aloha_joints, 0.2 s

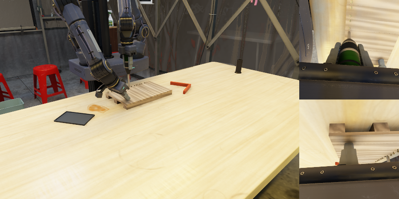R joints 17 50 1 99 23 42 49, 447 -156 43, -7 61 -79, -99 -12 0, 0. L joints -78 47 -38 115 19 42 121, 294 -46 154, -1 1 -100, 100 3 -1, 38. Torso joints 517. Base. Camera 1322 -703 477, -72 57 -40, 62 78 0
[-1.359, 0.813, -0.670, 2.015, 0.337, 0.741, 2.109, 0.34, 0.291, 0.876, 0.015, 1.729, 0.402, 0.738, 0.858, 0.00, 0.517, 0.000, 0.000, 0.000]

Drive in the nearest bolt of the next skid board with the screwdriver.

[-1.351, 0.817, -0.662, 2.024, 0.345, 0.722, 2.101, 0.25, 0.289, 0.880, 0.013, 1.729, 0.400, 0.732, 0.860, 0.00, 0.516, 0.000, 0.000, 0.000]
